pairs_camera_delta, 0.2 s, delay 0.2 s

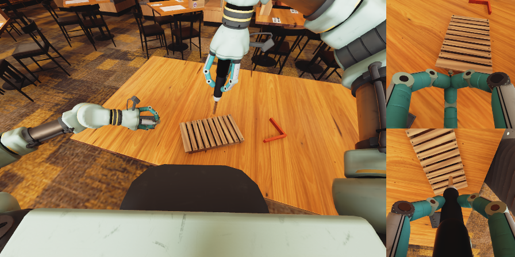R 85 -141 403, -4 59 81, -57 65 -50, 22, tips 0 -17 146, 17 10 146, -18 10 147. L -151 -36 569, 79 3 61, 58 29 -76, 0, tips 0 7 132, 7 -4 132, -7 -4 132. Base. Camera 598, 0 -59 -81

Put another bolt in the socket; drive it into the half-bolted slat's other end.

R: position x=-102 y=-25 z=-10 rotation rx=+0.2 ry=+1.5 rz=+2.2 grip=-15 thumb thumb_x=+0 thumb_y=+18 thumb_z=-10 index index_x=-27 index_y=-13 index_z=-17 middle middle_x=+28 middle_y=-13 middle_z=-18 | L: position x=+39 y=-30 z=-18 rotation rx=+10.0 ry=+22.3 rz=-7.8 thumb thumb_x=+0 thumb_y=-3 thumb_z=-2 index index_x=-5 index_y=+3 index_z=-3 middle middle_x=+3 middle_y=+3 middle_z=-3 | base forward=+0 left=+0 turn_left=+0.0
